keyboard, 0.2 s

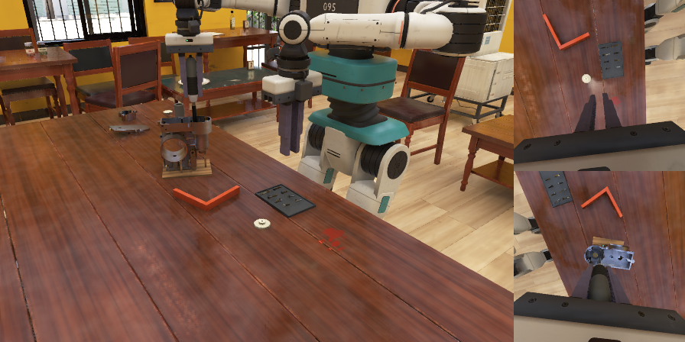R -188 309 1150, 0 100 0, -98 0 -18, 30. L 76 348 825, 0 100 1, 81 -1 58, 17. Base. Camera 553, 0 44 90, 100 -1 0

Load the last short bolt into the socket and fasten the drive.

R> f4 s1 x30
